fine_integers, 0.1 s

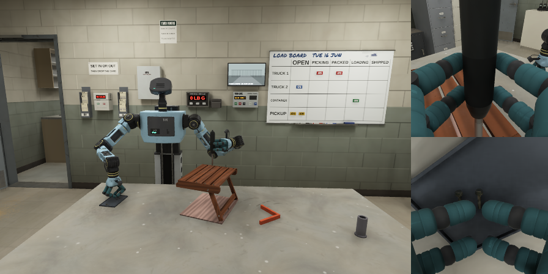R 496 -197 8, -1 0 -100, 78 -63 0, 4, tips 19 -10 109, 19 10 109, -19 10 109, -19 -10 109. L 408 382 313, 68 -73 0, -73 -68 0, 22, tips 19 19 130, 19 -19 130, -19 -19 130, -19 19 130. Base. Camera 1825 425 625, -98 -6 -18, -6 100 0
49586,-19719,766,-28341,-13493,70,398,1858,-1045,10929,1857,973,10899,-1857,1015,10896,-1857,-1022,10892,40753,38206,31312,17379,-7547,17307,2179,1883,1925,12998,1857,-1874,12987,-1857,-1903,13003,-1857,1913,12982,0,0,0

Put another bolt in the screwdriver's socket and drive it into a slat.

49626,-19721,747,-28336,-13496,78,425,1858,-1047,10936,1857,998,10916,-1857,1018,10946,-1857,-1046,10909,40759,38253,30909,17391,-7527,17295,702,1890,-273,12008,1957,1605,10805,-1757,1667,10911,-1807,-1673,10832,10,-24,1
